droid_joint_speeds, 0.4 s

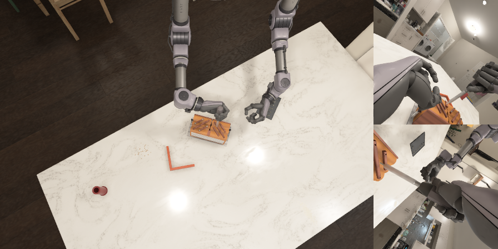R joints 3 2 81 -96 69 0, 500 -43 292, 84 52 -17, -54 84 -7, 0, tips 64 97 78, 20 33 76, 5 29 63, -10 28 60, -27 40 71. L joints -12 3 92 97 -40 -18, 435 68 199, 22 -96 -16, -97 -21 -7, 2, tips 15 -34 108, 22 -58 110, 5 -44 74, -11 -41 66, -27 -38 59. Torso joints 630. Base. Camera 820 -215 1358, -29 0 -96, 2 100 0

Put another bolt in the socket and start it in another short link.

[0.06, 0.01, -0.11, -0.09, -0.06, 0.06, 1.00, 0.000, 0.000, 0.000, 0.000, 0.000, 0.000, 0.000, 0.000, 0.000, 0.000, 0.000, 0.000, 0.000, 0.000, 0.000, 0.00, 0.00, 0.00, 0.00, 0.00, 0.00, 0.99, 0.000, 0.000, 0.000, 0.000, 0.000, 0.000, 0.000, 0.000, 0.000, 0.000, 0.000, 0.000, 0.000, 0.000, 0.000, 0.000, 0.000, 0.000, 0.000]
